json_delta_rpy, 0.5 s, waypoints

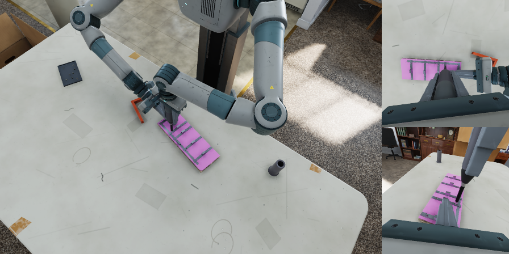R 466 122 38, 0 87 -49, 100 0 1, 0. L 503 141 155, -1 0 -100, -1 -100 0, 37. Base. Camera 890 502 1056, -39 -26 -88, -60 80 3

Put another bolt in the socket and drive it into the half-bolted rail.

{"right": {"position": {"x": 1.1, "y": -0.3, "z": -2.0}, "rotation": {"roll": 0.6, "pitch": -0.1, "yaw": 0.0}}, "left": {"rotation": {"roll": 0.4, "pitch": -0.4, "yaw": 0.0}, "grip": 0.00}, "base": {"forward": 0.3, "left": 0.6, "turn_left": 0.0}}
